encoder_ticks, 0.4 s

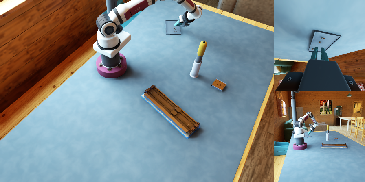R joints -56 63 69 29 69 54, 154 505 43, -54 35 -77, -68 -72 15, 11. Camera 606 -670 946, -33 51 -80, 84 55 0
1411,2770,2834,2375,2839,2659,11

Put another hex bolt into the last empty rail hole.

1449,2917,2606,2287,3113,2361,11
